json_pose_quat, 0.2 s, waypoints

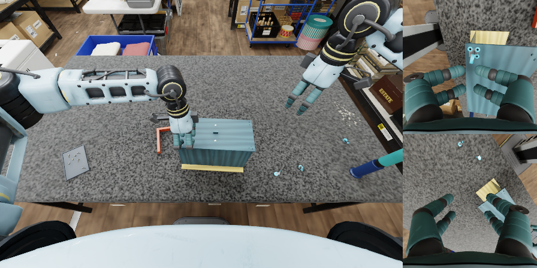R 452 -291 1099, 0 0 -100, -71 70 0, 56, tips 18 -36 131, 19 36 131, -19 36 131, -19 -36 131. L 390 44 971, -14 -13 -98, 99 -6 -14, 13, tips 19 14 109, 19 -15 109, -19 -14 109, -19 14 109. Base. Head 0 58. Camera 123 -1 1446, 53 0 -85, 0 -100 0
{"right": {"position": [0.452, -0.291, 1.099], "rotation": [0.001, -0.386, 0.923, 0.002], "gripper": 0.056, "thumb": [0.018, -0.036, 0.131], "index": [0.019, 0.036, 0.131], "middle": [-0.019, 0.036, 0.131], "ring": [-0.019, -0.036, 0.131]}, "left": {"position": [0.390, 0.044, 0.971], "rotation": [0.003, -0.720, -0.687, 0.097], "gripper": 0.013, "thumb": [0.019, 0.014, 0.109], "index": [0.019, -0.015, 0.109], "middle": [-0.019, -0.014, 0.109], "ring": [-0.019, 0.014, 0.109]}, "base": [0.000, 0.000, 0.000], "head": [0.001, 1.013]}

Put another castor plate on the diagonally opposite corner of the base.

{"right": {"position": [0.452, -0.290, 1.099], "rotation": [0.000, -0.386, 0.923, 0.003], "middle": [-0.019, 0.037, 0.131]}, "left": {"position": [0.391, 0.044, 1.000], "middle": [-0.019, -0.014, 0.108], "ring": [-0.019, 0.014, 0.108]}}
